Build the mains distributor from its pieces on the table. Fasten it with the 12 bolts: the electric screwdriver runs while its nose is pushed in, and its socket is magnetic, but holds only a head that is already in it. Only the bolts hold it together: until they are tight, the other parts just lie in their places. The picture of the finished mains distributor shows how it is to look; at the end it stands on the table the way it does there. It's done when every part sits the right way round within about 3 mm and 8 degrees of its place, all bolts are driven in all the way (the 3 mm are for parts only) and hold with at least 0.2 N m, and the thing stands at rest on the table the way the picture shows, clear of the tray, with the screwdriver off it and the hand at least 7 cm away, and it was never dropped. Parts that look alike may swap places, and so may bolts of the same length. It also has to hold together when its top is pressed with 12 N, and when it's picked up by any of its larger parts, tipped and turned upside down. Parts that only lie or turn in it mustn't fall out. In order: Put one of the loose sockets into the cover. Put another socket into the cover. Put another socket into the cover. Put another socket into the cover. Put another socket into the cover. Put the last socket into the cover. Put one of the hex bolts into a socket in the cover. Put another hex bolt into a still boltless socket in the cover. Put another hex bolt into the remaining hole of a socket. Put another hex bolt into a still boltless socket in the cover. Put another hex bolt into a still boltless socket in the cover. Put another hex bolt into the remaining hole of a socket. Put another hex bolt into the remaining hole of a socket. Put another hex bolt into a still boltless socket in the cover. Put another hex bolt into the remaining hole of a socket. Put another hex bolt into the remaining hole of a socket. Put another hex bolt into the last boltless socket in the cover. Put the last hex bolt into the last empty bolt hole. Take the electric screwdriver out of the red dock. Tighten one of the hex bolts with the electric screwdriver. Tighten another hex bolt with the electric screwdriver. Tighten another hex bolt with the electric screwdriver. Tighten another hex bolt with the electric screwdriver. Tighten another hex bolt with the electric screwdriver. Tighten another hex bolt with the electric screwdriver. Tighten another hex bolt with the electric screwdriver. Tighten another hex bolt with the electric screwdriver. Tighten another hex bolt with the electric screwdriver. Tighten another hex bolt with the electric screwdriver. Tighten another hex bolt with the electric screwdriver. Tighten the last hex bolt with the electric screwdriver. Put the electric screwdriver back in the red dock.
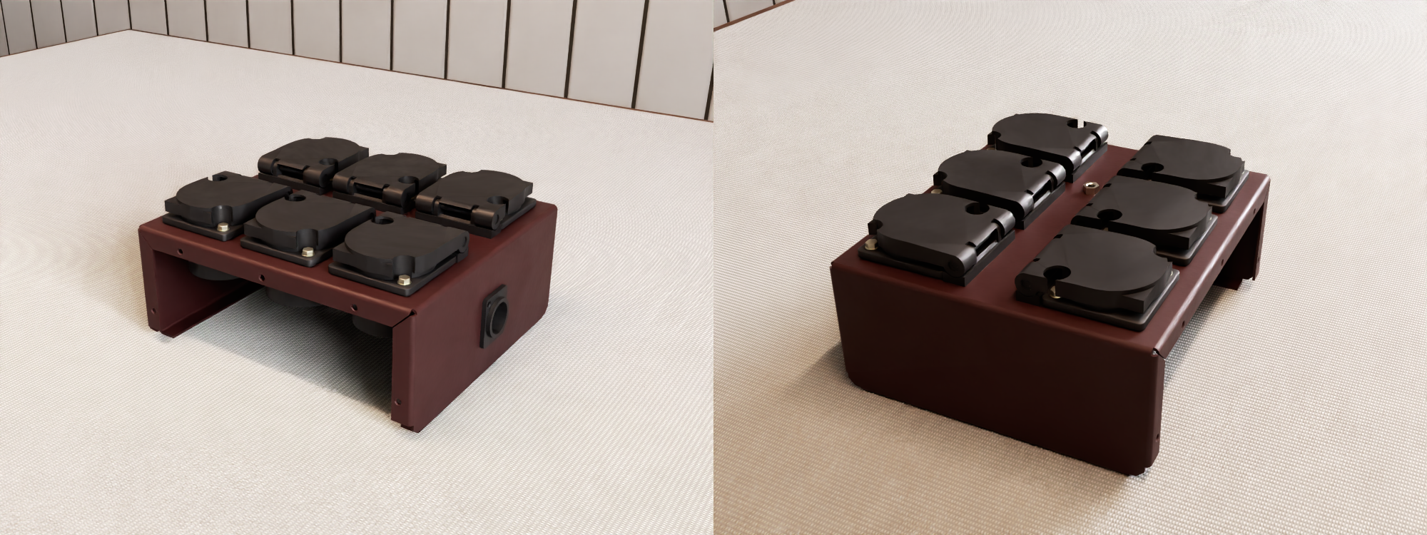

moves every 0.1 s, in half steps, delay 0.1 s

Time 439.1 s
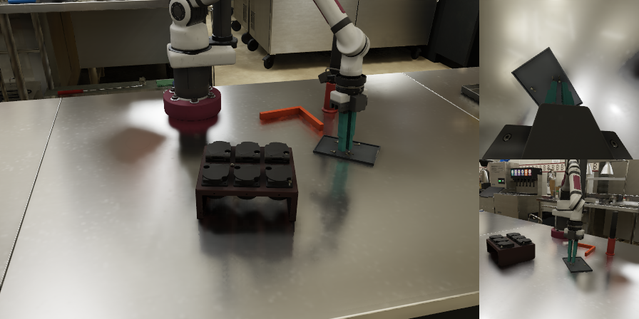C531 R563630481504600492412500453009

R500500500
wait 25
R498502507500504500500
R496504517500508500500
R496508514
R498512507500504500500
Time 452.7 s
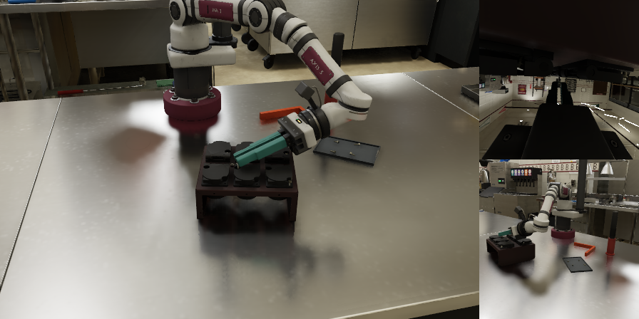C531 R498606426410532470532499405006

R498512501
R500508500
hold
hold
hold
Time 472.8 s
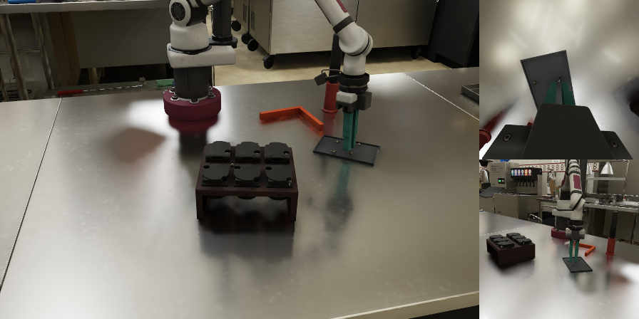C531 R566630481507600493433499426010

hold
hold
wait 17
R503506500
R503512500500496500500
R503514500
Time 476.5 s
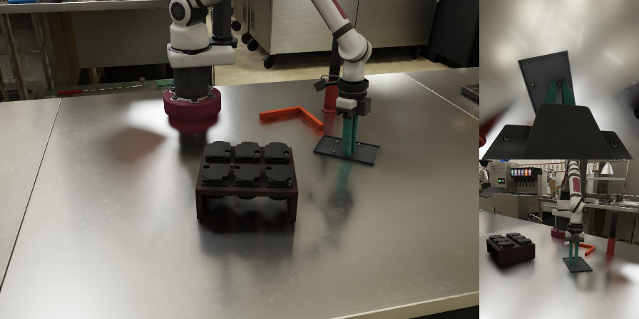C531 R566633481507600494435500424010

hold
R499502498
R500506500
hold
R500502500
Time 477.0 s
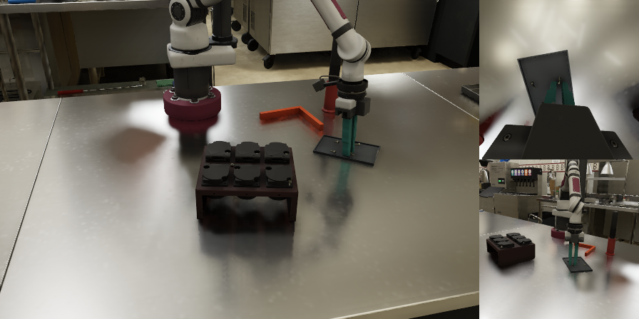C531 R566633481507600494436500423010

hold
hold
hold
hold
hold
hold
hold
hold
hold
hold
hold
hold
hold
R500502500500500500497
hold
hold
R500502500500500500504
R500502500500500500506
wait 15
R499492498
R496478495503504500500
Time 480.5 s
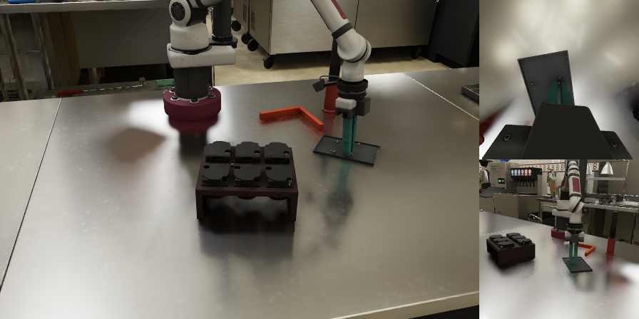C531 R566632481507600494436500423006

R489470491509512498500
R481468484514520498500
R471472475523530496500
R467474468530538495500
R464472465533544492500
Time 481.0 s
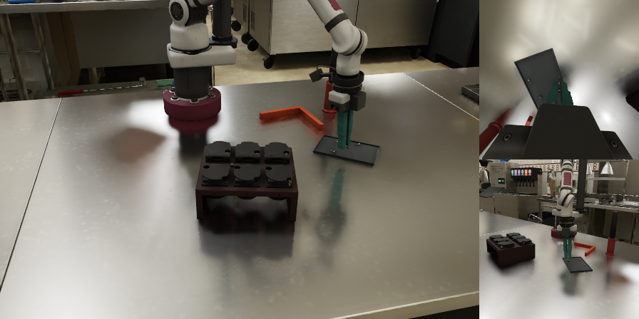C531 R560624475511599508421513440006

R464472462533546492500
R464472462535546491500
R463474463535544491500
R463476463533544490500
R463474463535546488500
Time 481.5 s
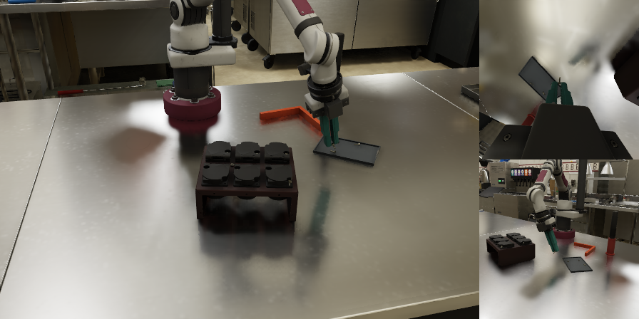C531 R548616465530590532407535490006

R464472462535546488500
R465472459535544488500
R463472458535544488500
R463472458535544488500
R465472456535544488500
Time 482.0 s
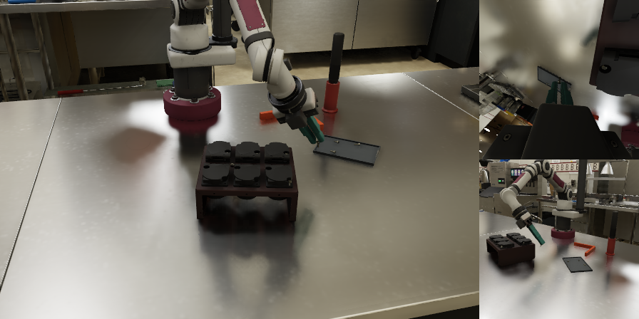C531 R539609456553575541416540535006

R465472456535544488500
R461472455535544488500
R458474452536544487500
R457478450536544487500
R455484449536542487500
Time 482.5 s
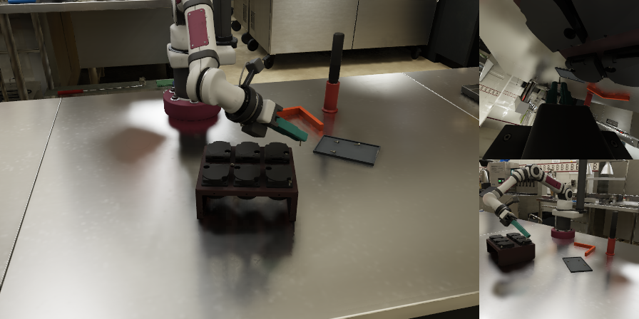C531 R528602442578552535447527580006

R451490447535542488500
R451498447536542490500
R455506451533538490500
R460514460528532492500
R471520472519524494500
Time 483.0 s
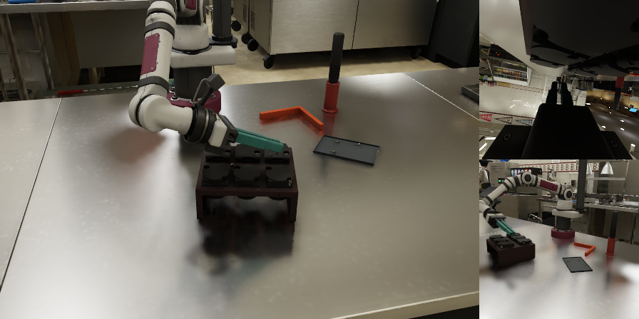C531 R517602431591536520476505597006

R481522482513516497500
R492516491
R497512497
R500508500
R500508500
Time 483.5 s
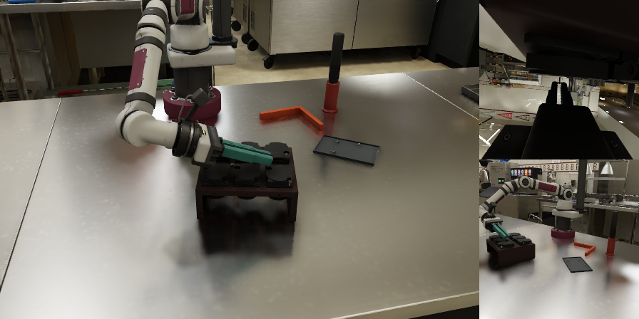C531 R514606428593534516483500599006

R500506500
R500502500500502500500
hold
R500500500500500500500
hold
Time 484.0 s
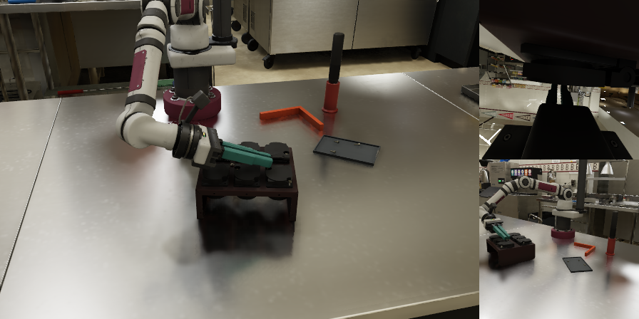C531 R514607428593534515484500599006

hold
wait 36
R503502497
R505502496
R503506497
R502508499
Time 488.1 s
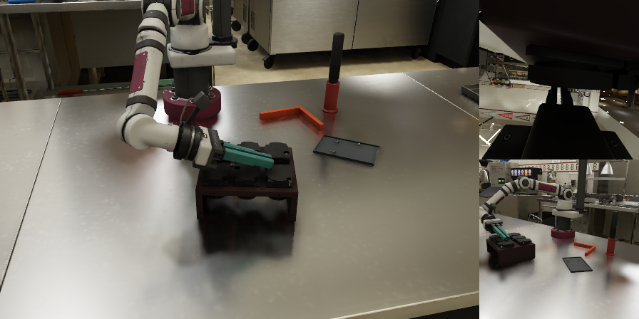C531 R515607428593534516483500599006

hold
hold
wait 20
R498500501500500500514
R498500501500500500504
R500500500
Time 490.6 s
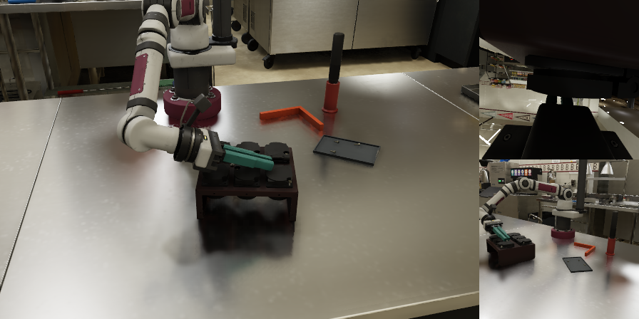C531 R515608428593534515484500599013

hold
hold
hold
hold
hold
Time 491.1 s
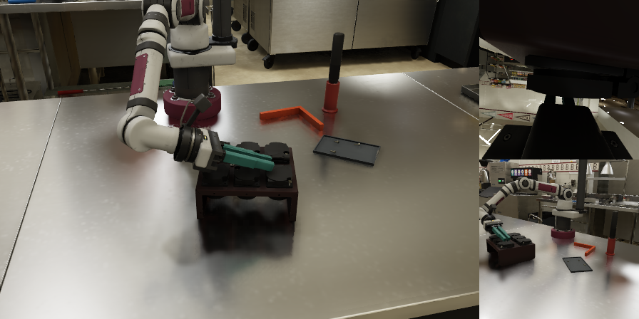C531 R515608428593534515484500599010

hold
hold
hold
hold
hold
hold
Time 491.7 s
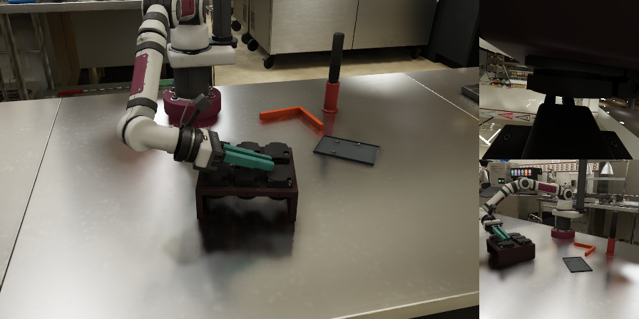C531 R515608428593534515484500599010

hold
hold
hold
hold
hold
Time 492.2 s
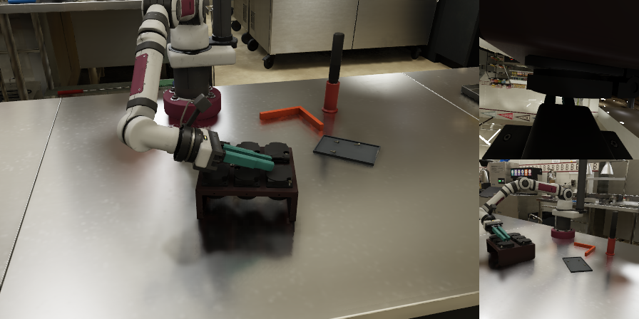C531 R515608428593534515484500599010

hold
hold
hold
hold
hold
hold
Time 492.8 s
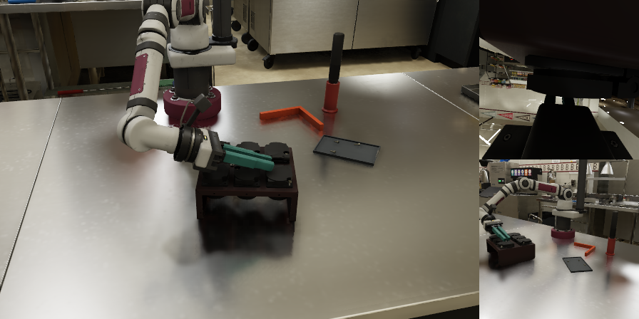C531 R515608428593534515484500599010

hold
hold
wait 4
R499502496
R498504494
hold
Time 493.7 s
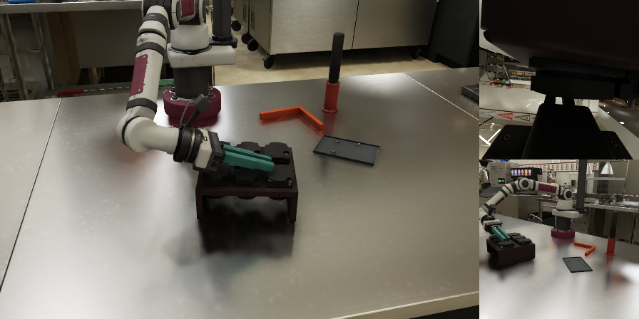C531 R514608427593534516483500599010

hold
hold
hold
hold
R500502500500500500497
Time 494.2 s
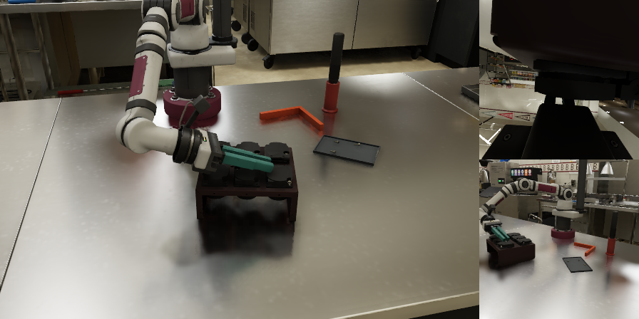C531 R514608427593534515484500599010

hold
hold
hold
hold
hold
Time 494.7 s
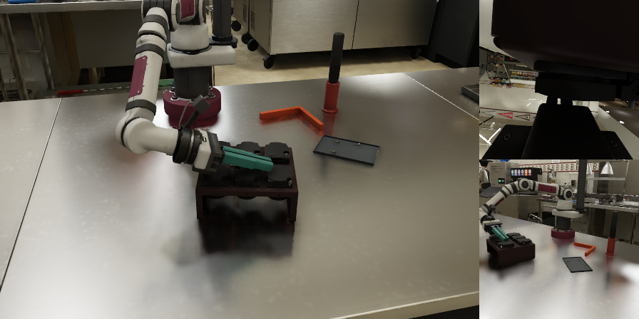C531 R514608427593533515484500599005

hold
hold
hold
hold
R500502503501500502505
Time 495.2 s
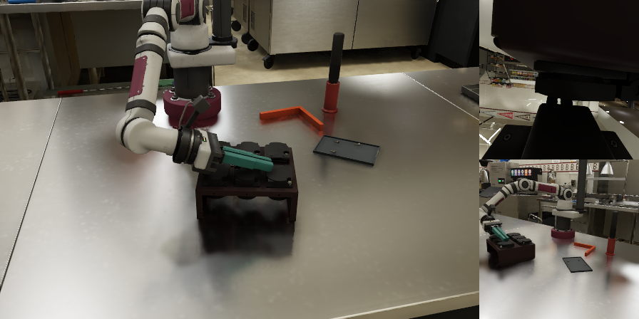C531 R514608427593533515484500599005

hold
R500502500
hold
hold
hold
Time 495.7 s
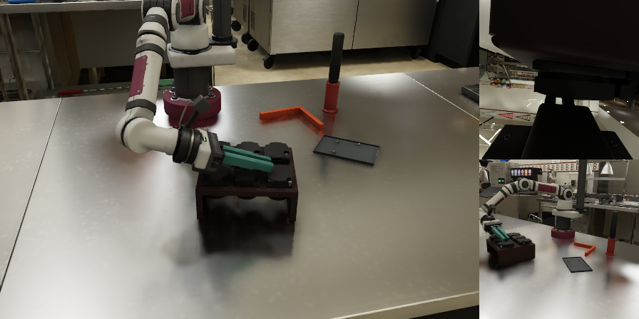C531 R514608427593534516484500599010

hold
hold
hold
hold
hold
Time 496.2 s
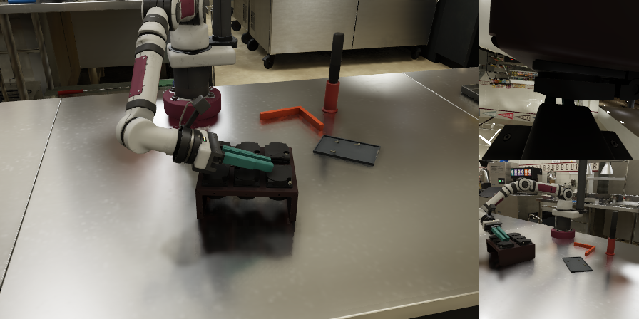C531 R514608427593534516484500599010

hold
hold
hold
hold
hold
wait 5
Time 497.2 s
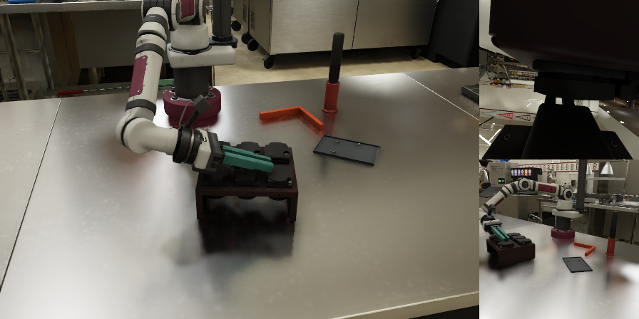C531 R514608427593534516484500599010

hold
hold
hold
hold
hold
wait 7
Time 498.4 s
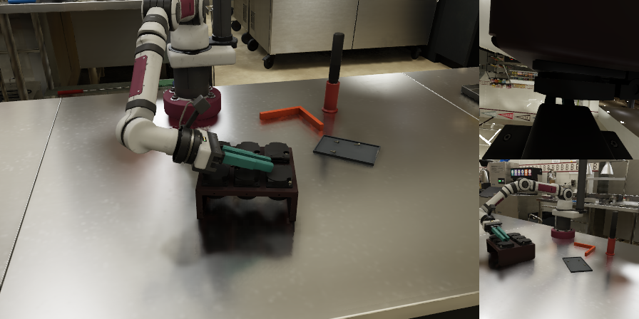C531 R514608427593534516484500599010

hold
hold
hold
hold
hold
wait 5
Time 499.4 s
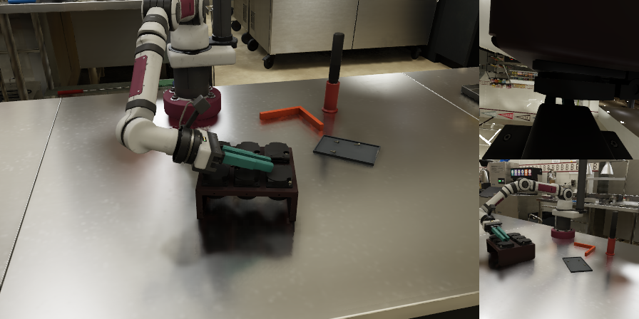C531 R514608427593534516484500599010

hold
hold
hold
hold
hold
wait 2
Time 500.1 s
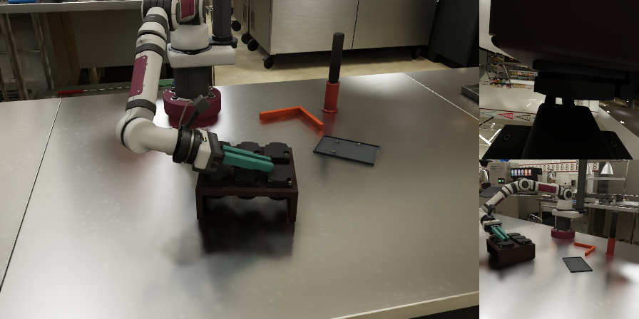C531 R514608427593534516484500599010

hold
hold
hold
hold
hold
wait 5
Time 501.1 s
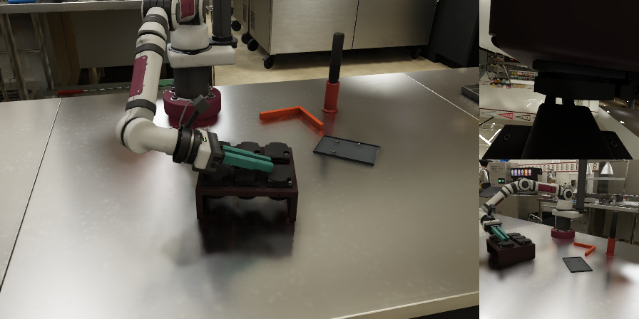C531 R514608427593534516484500599010

hold
hold
hold
hold
hold
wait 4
